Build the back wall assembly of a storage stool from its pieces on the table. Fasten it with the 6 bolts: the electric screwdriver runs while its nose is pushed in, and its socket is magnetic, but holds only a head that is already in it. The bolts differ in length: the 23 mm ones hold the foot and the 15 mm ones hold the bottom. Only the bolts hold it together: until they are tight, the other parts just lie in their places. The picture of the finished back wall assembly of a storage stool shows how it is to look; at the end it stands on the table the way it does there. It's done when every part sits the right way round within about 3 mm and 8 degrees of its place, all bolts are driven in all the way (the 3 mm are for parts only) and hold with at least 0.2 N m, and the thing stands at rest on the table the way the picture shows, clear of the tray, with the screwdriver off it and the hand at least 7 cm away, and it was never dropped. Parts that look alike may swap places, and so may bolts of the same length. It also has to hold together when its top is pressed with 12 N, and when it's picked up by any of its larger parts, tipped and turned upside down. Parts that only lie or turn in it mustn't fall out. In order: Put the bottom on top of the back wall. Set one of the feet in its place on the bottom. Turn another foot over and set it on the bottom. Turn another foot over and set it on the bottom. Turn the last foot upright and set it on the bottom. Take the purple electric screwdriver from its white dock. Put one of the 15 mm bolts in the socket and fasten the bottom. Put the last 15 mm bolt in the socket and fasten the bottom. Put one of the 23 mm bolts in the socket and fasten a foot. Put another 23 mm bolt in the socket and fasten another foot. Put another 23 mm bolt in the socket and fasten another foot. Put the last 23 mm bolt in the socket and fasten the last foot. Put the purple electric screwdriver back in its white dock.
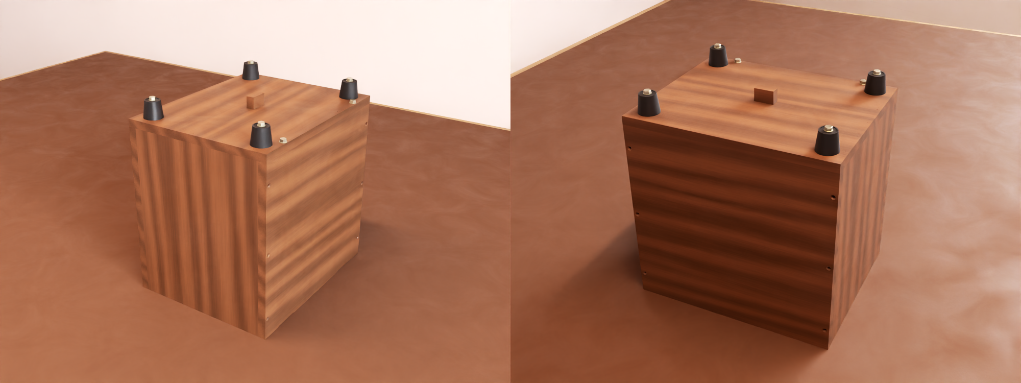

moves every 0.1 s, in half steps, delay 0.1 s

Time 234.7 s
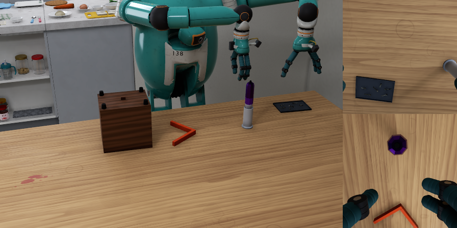C527 R566657658499600500530500404051t500465646i512534647m488534647e492601660 L625655658501600500404501474126t500575645i512426647m488426647e638591731

R544558516
R525566508
R512568504
R504564501500500500500
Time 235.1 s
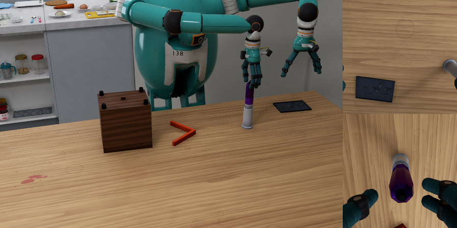C527 R577669662500600500529500404051t500465646i512534647m488534647e502608667 L625655658501600500404501474126t500575645i512426647m488426647e638591731

R500552498
R500536498
R500520500
R500510502
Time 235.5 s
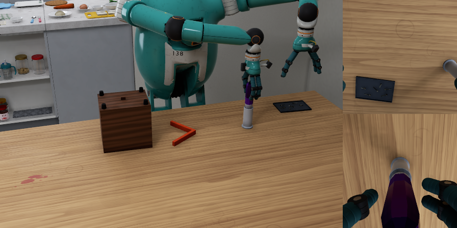C527 R577681661500600500529500404051t500465646i512534647m488534647e503614668 L625655658501600500404501474126t500575645i512426647m488426647e638591731

hold
hold
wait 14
R500502500
R498508500500498500500
